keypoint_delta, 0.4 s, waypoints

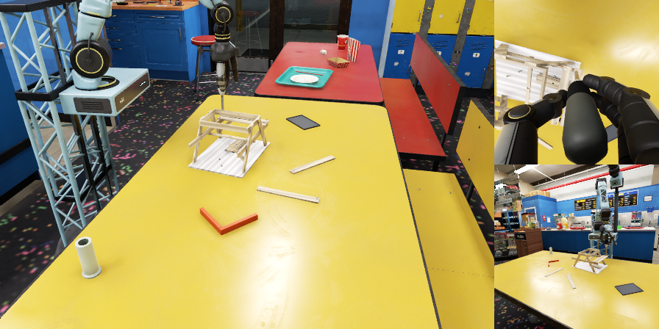R -100 484 1530, -1 100 3, 18 -2 98, 24, tips 0 -22 175, 30 18 178, 0 26 178, -30 95 177. Base. Camera 729, 0 49 87, 100 1 0

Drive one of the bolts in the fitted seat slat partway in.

R503499506514500515478500484t500523490i500481492m500479493r500500500 B500500500
